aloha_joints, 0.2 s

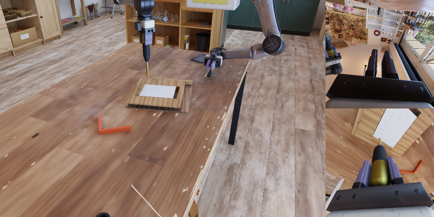R joints 78 38 -83 92 -98 90 90, 565 -194 281, -1 1 -100, 59 81 0, 36. L joints 32 29 -108 112 -62 -100 -75, 335 85 106, 100 -1 -5, 1 100 0, 13. Torso joints 420. Base. Camera 1708 355 650, -80 -32 -51, -37 93 0
[0.550, 0.511, -1.880, 1.950, -1.076, -1.738, -1.313, 0.14, 1.365, 0.660, -1.444, 1.605, -1.717, 1.579, 1.565, 0.38, 0.420, 0.000, 0.000, 0.000]

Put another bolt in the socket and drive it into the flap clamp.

[0.550, 0.512, -1.880, 1.950, -1.076, -1.738, -1.313, 0.15, 1.349, 0.670, -1.446, 1.534, -1.732, 1.556, 1.536, 0.00, 0.420, 0.000, 0.000, 0.000]
